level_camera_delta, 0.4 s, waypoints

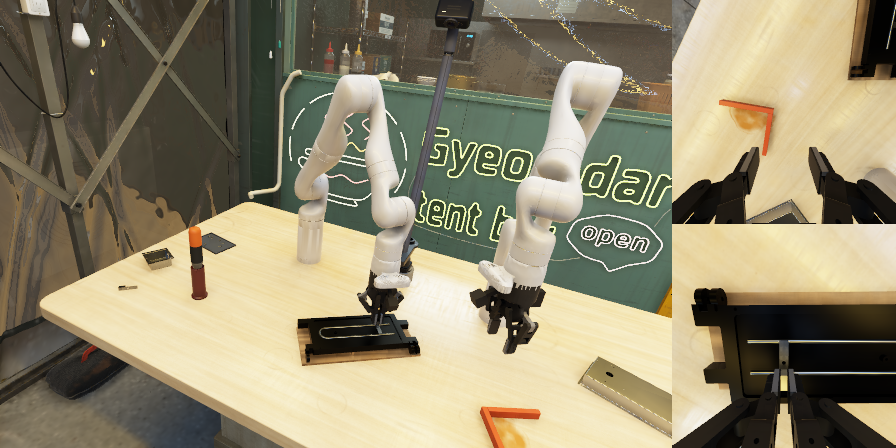R 169 657 855, 0 100 0, -98 0 -18, 7. L 397 524 644, -1 100 0, -19 0 98, 54. Camera 1484, 3 42 91, 100 -8 0

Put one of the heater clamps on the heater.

R500504500500500500493 L500500500500500500500
